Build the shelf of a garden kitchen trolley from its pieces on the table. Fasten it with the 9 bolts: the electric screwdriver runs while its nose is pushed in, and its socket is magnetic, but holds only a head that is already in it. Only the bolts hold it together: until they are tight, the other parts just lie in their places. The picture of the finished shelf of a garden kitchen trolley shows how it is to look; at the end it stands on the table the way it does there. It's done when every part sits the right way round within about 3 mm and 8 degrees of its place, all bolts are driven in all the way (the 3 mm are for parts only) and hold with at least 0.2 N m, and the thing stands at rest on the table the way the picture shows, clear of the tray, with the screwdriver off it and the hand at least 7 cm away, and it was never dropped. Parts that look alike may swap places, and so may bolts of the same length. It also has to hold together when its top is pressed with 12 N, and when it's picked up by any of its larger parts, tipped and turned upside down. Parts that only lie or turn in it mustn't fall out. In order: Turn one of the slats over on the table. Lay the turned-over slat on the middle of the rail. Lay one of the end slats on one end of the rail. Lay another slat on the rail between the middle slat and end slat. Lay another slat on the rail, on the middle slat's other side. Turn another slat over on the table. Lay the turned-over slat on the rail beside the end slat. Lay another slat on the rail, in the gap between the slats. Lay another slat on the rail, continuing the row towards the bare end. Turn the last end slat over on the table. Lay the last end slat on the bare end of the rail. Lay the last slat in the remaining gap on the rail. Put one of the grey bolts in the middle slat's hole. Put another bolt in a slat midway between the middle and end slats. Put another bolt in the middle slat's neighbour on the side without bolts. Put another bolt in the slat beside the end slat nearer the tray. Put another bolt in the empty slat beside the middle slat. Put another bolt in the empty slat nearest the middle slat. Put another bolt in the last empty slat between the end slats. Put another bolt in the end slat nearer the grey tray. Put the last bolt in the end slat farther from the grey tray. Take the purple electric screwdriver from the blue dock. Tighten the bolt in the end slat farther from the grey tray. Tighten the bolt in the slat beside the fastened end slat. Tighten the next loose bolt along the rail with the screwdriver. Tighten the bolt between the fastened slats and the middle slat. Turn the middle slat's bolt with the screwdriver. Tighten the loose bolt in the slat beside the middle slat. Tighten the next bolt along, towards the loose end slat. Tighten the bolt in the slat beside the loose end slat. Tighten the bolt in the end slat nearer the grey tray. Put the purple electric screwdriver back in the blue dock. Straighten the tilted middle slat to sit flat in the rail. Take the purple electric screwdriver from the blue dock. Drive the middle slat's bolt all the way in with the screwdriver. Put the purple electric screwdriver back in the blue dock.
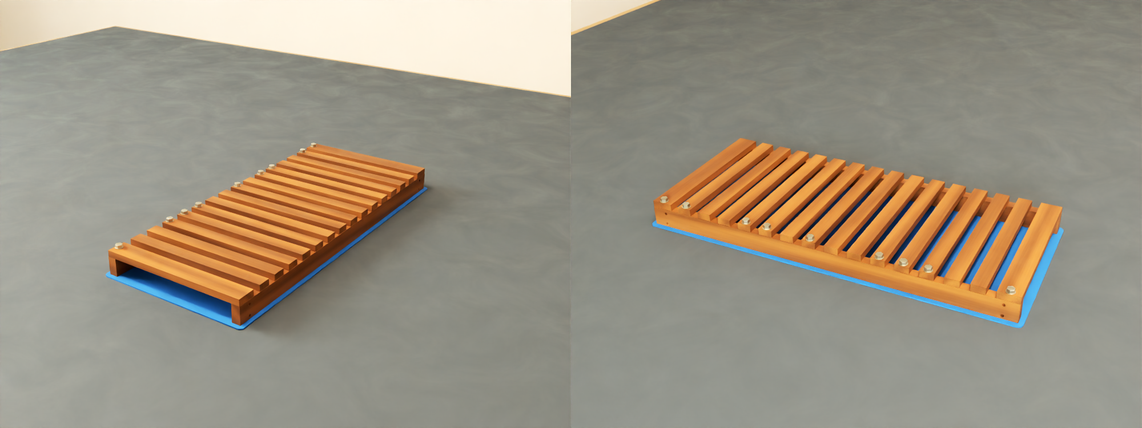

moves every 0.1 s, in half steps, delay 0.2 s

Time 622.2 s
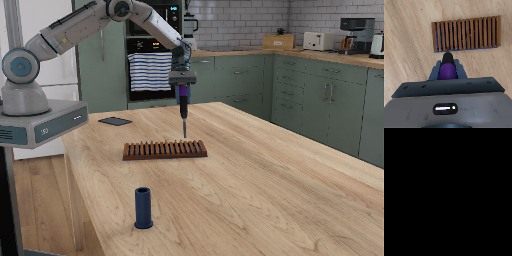C515 R490586656504592460401499488031e434491625

R521500490510506521500
R527500487512506525500
R528500488512506528500
R528500488512506531500
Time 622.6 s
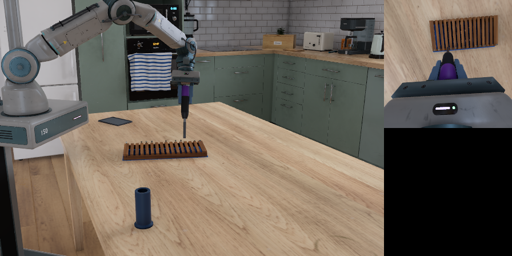C515 R494586655493594465401489490031e439497622

R525502488512504528500
R522502488511504524500
R514502491506502517500
R504506496503500508500
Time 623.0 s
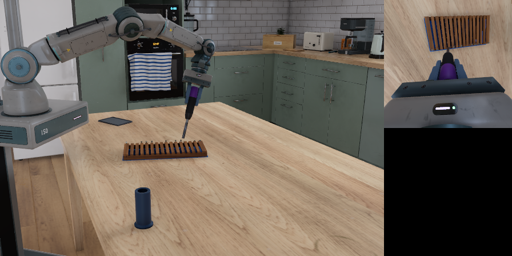C515 R499586652472592475405469492031e445512621

R497506500
R496504499
R499502499
R497500497
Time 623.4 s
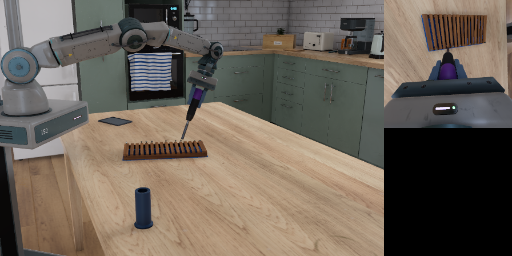C515 R500587652466591477407464492031e446516621

R494498497
R494498494
R496500496
R497500497
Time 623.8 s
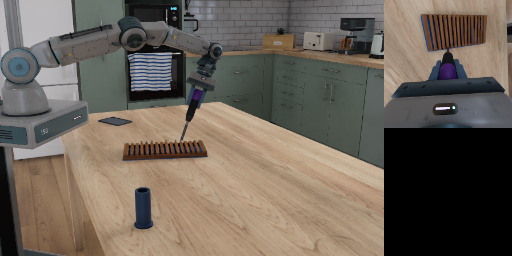C515 R500588651466591477407464492031e446515620

R493496493504500496500
R481492485512500484500
R473490477519500477500
R465490473521500473500
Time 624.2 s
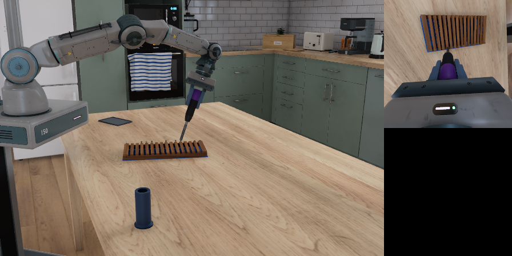C515 R498587650469592479406466491031e445506615

R465492473521500473500
R463494473521500473500
R465496475519500474500
R478498485511500486500
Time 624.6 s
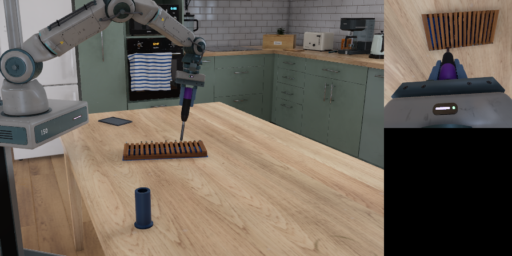C515 R491585645489599494401489488031e435484599

hold
hold
hold
hold
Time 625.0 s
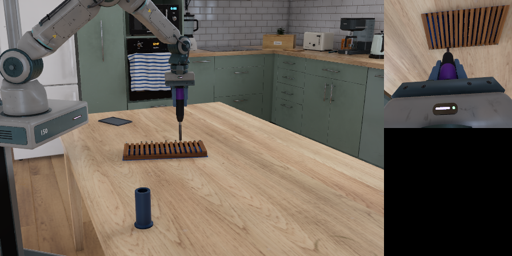C515 R487585642498600501401498487031e432479595

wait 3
R500500500
R500504500
R499506499
R499508499
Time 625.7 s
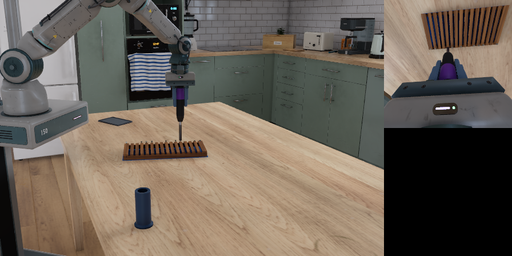C515 R487585642498600501401498487031e432479596

R500510500
R500510500
R501510501
hold
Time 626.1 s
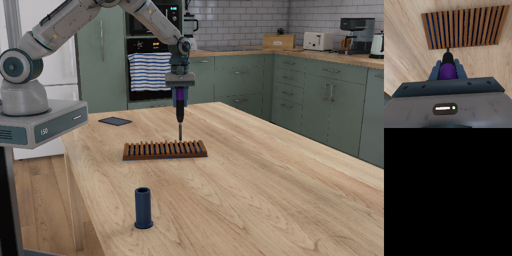C515 R487586642498600501401498487031e432479596

R501508499
R500508497
R497510497
hold
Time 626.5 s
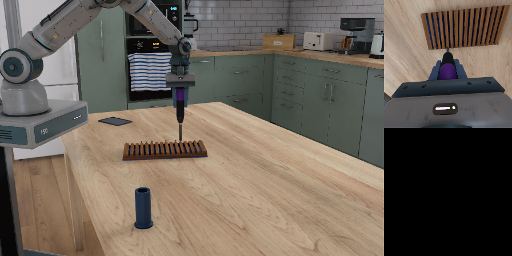C515 R488586642498600501401498487031e432480596

hold
hold
R500510500
hold
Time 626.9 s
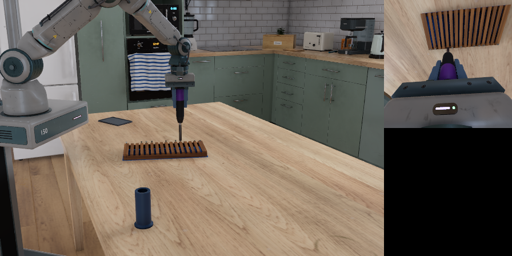C515 R487587642499600502401499487031e432479596

hold
hold
hold
hold
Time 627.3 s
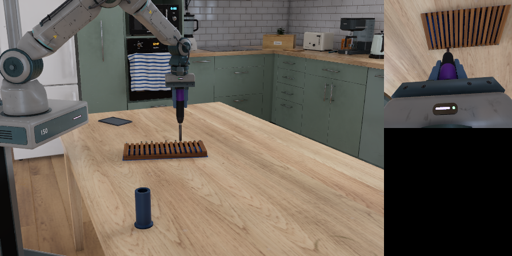C515 R487587642498600501401499487031e432479596

hold
hold
R500510500
hold
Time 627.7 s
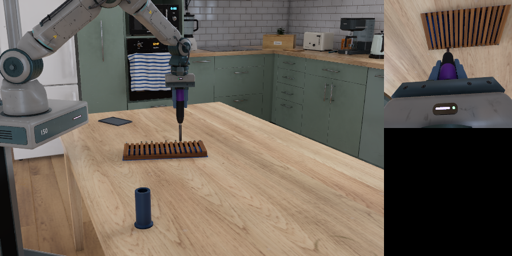C515 R487587642498600501401499487031e432479596

hold
hold
hold
hold
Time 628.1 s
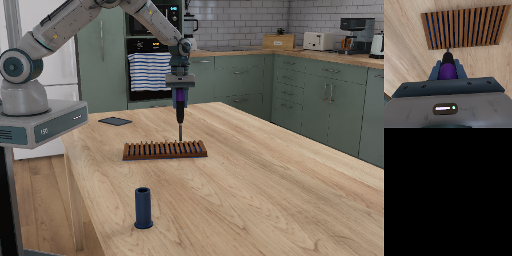C515 R487587642498600501401499487031e432480596

hold
hold
R499510499
hold
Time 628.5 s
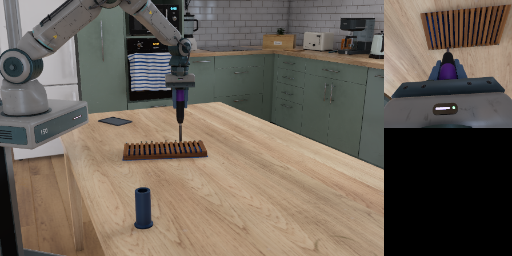C515 R487587642498600501401499487031e432480596

hold
hold
hold
hold
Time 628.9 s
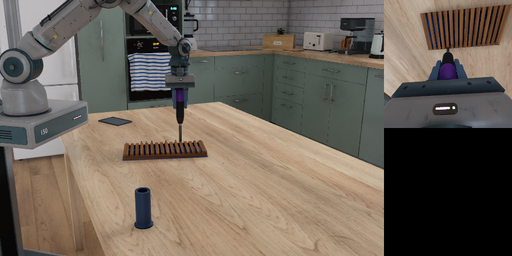C515 R487587642499600501401499487031e432480596

hold
hold
R499510499
hold
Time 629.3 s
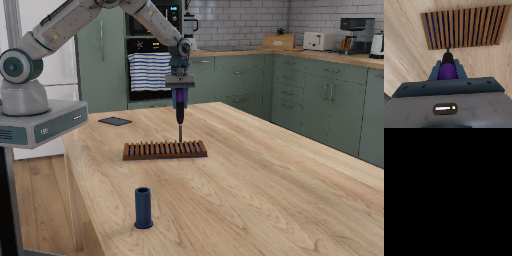C515 R487587642499600501401499487031e432480596

R500510500
hold
hold
hold
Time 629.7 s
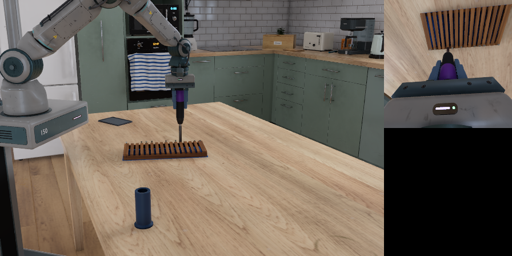C515 R487588642498600501401499487031e432480596

hold
hold
hold
hold
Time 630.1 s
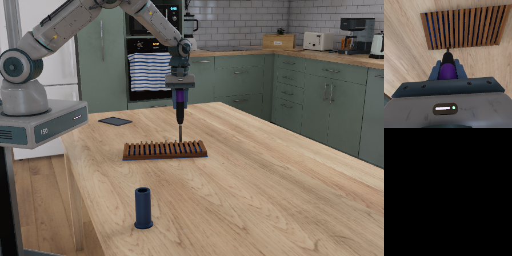C515 R487588642498600501401499487031e432480596

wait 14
R500508500
R500502500
R497496500499500499500
R492498506494500492500
R482502513488500486500
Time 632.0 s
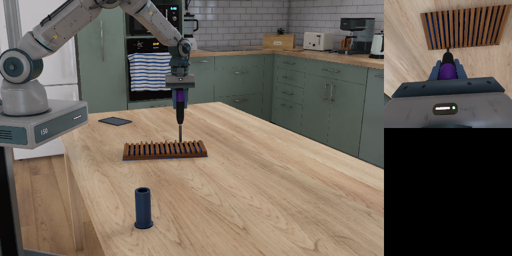C515 R487587642498600501401499487031e432479596

R472504521482500478500
R465506525479500472500e462470566
R464510526479500472500
R467514523480500475500
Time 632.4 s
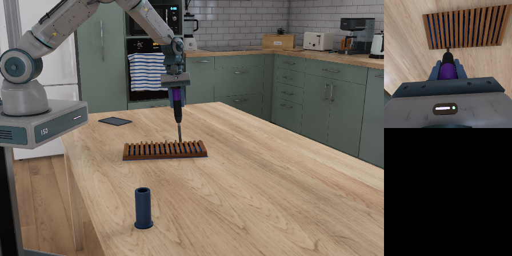C515 R483587646512599491401511487031e425473607

R468516522480500475500
R472514518482500478500
R483508512490500488500
R492504506496500496500
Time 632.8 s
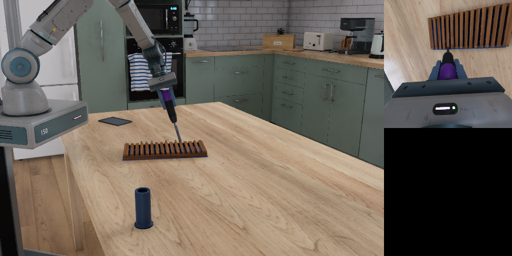C515 R475590651533591476406529483031e417471624

R494498503
R494492503
R497484503502500504500
R502478504502502507500
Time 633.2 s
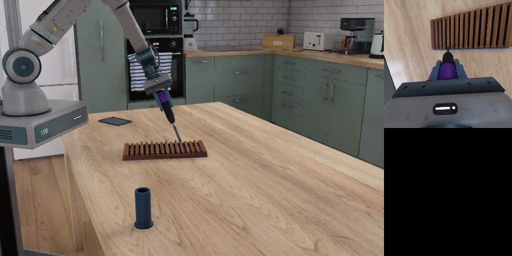C515 R474591653536589473407532482031e416471626

R516480507498502514500
R530484509492504523500
R543492510487506531500
R547496512485508533500
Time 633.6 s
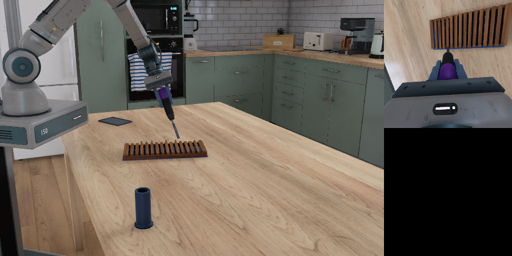C515 R476587654528592471404524483031e420473623

R538500509488506527500
R526500505491504519500
R513498501
R504498501499502501500
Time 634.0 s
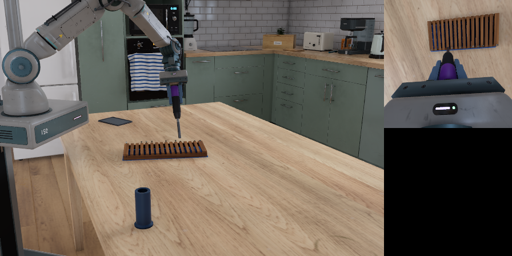C515 R484586656506592462401501487031e430486625

hold
R499498499500500500500
hold
hold
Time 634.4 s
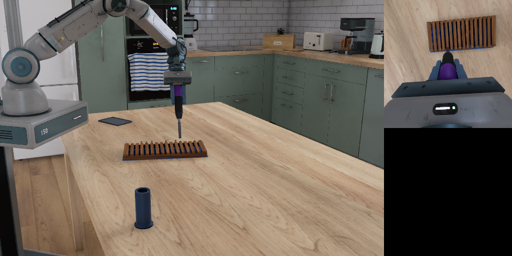C515 R485586656503592461401498488031e431487625

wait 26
R496498502
R487498505
R480498506
R476498508
R480502506
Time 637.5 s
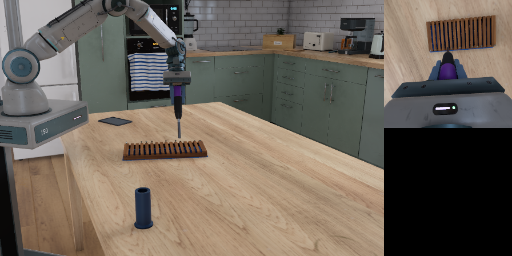C515 R484586656504592461401499488031e430486625

R490504502
R497506497
R500506497
R500504497
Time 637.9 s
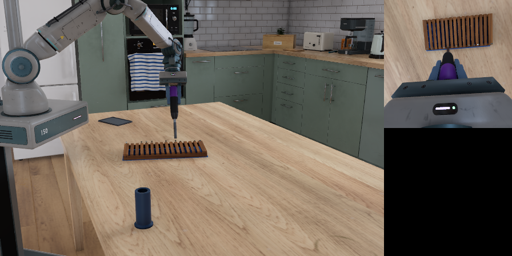C515 R481587657504592461401499488031e430485626

R501500496
R501498493
R501498493
R500498494
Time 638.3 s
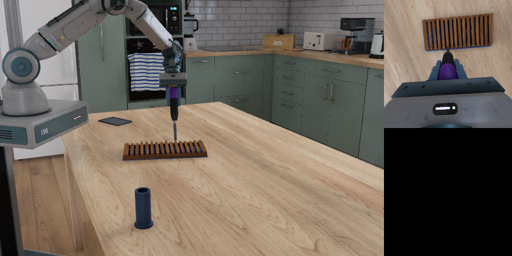C515 R481588656503592461401498488031e430485626

hold
R500496489507500501500
R502490472520500502500
R505486457533500503500
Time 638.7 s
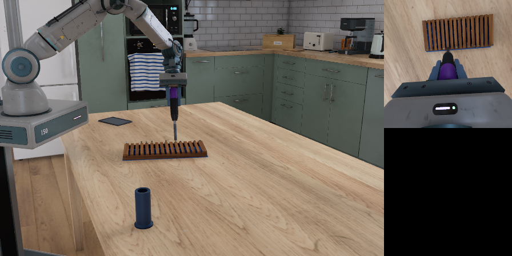C515 R481588656504592462401499487031e430484624

R506486450537500505500
R506490453536500506500
R505496455536500506500
R503498462528500505500
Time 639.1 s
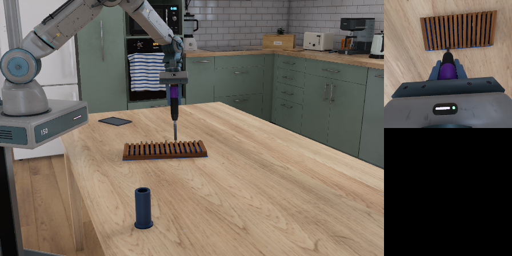C515 R482585647501599485401499487031e429476606

R502500480514500502500
hold
hold
hold
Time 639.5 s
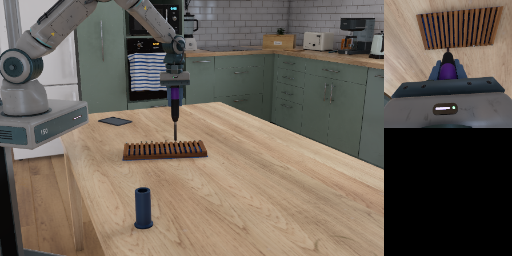C515 R483585641498600502401499487031e428475596

hold
hold
hold
hold
